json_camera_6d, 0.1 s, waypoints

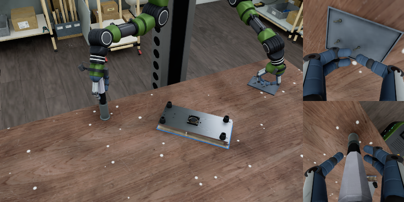R -218 -39 1166, 0 73 69, 23 -67 71, 44, tips 0 -31 145, 12 30 146, -12 30 146. L 598 -89 1433, -20 66 72, 89 43 -15, 9, tips 0 13 130, 12 -12 130, -12 -12 131. Base. Camera 1683, 2 -73 -68
{"right": {"position": [-0.218, -0.039, 1.166], "rotation": [-0.974, -0.158, 0.165, 0.228, -0.667, 0.709], "gripper": 0.044, "thumb": [0.000, -0.031, 0.145], "index": [0.012, 0.030, 0.146], "middle": [-0.012, 0.030, 0.146]}, "left": {"position": [0.598, -0.089, 1.433], "rotation": [0.412, -0.613, 0.674, 0.889, 0.434, -0.149], "gripper": 0.009, "thumb": [0.000, 0.013, 0.130], "index": [0.012, -0.012, 0.130], "middle": [-0.012, -0.012, 0.131]}, "base": [0.000, 0.000, 0.000]}

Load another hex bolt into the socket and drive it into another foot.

{"right": {"position": [-0.218, -0.031, 1.172], "rotation": [-0.974, -0.159, 0.163, 0.228, -0.665, 0.711], "gripper": 0.044, "thumb": [0.000, -0.032, 0.145], "index": [0.012, 0.030, 0.146], "middle": [-0.012, 0.030, 0.146]}, "left": {"position": [0.598, -0.089, 1.433], "rotation": [0.412, -0.613, 0.674, 0.889, 0.434, -0.148], "gripper": 0.009, "thumb": [0.000, 0.013, 0.130], "index": [0.012, -0.012, 0.130], "middle": [-0.012, -0.012, 0.131]}, "base": [0.000, -0.001, 0.000]}
